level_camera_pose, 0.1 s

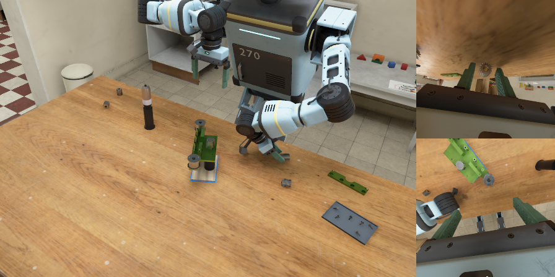R 19 550 1046, -1 100 0, -85 0 53, 110. L 299 837 982, 68 73 3, -4 0 100, 42. Base. Camera 861, 2 61 79, 100 -3 0
R505638511499600500415500553110 L575709496568573503496500600042 B500500500

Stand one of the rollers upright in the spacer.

L575711496568573503496500600042
